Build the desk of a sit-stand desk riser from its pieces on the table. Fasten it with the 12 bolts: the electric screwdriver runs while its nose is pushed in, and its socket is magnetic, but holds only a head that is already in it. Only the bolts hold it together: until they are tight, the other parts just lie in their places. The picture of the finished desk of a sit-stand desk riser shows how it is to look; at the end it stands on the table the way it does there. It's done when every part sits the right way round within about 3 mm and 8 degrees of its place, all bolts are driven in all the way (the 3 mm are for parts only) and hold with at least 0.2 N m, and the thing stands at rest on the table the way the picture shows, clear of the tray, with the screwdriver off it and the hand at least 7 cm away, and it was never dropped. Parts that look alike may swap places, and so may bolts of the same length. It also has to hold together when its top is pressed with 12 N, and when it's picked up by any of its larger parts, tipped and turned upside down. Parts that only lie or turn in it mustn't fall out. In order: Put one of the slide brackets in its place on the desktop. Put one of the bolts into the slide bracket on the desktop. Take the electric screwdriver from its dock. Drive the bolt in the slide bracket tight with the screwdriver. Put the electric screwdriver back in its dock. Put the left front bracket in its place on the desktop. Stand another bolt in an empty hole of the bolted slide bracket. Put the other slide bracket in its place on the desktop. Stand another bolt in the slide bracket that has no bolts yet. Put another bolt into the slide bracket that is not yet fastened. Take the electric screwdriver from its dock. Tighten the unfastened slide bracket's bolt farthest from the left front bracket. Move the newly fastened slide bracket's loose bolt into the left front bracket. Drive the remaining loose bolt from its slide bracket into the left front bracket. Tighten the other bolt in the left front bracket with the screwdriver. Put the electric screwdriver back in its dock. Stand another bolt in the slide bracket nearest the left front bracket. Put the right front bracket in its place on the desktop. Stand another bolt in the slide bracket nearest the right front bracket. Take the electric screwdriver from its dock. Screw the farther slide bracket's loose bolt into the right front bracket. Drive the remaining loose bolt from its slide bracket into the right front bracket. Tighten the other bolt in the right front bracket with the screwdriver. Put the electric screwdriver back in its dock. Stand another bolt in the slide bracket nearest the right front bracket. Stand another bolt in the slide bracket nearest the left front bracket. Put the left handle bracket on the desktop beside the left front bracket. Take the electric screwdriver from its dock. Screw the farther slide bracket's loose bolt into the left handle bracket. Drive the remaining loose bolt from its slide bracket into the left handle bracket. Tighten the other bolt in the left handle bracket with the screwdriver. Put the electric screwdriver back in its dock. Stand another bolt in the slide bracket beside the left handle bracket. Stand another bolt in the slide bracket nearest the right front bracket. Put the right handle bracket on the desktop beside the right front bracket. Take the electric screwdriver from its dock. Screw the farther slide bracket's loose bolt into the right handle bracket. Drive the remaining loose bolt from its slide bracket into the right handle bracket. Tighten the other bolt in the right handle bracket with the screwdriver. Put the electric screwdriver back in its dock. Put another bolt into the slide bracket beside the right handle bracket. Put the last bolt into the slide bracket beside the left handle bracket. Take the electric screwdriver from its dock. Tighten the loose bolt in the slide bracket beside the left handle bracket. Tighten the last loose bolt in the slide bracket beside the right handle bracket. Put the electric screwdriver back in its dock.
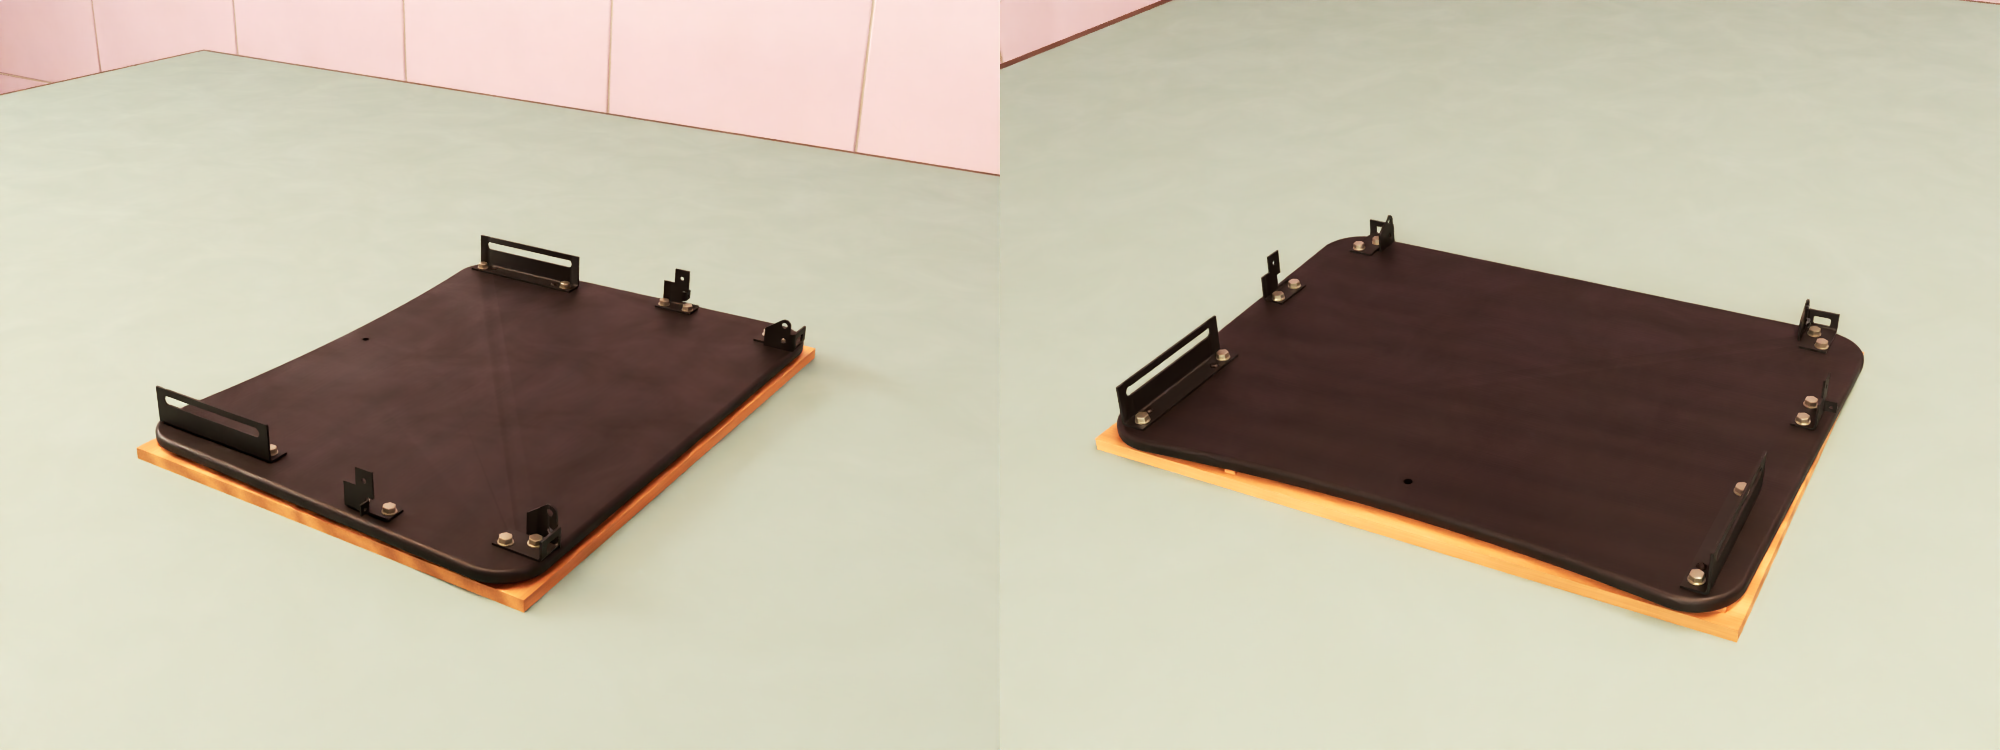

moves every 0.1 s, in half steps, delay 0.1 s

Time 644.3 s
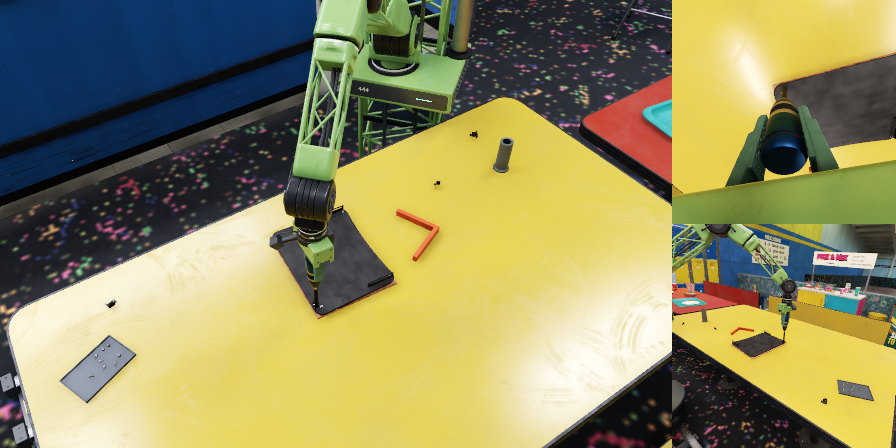C548 R479771453497600498453500588035e504638543

R512502506497500504500
R513502505497500504500
R515502504499500503500
R513504505499500503500
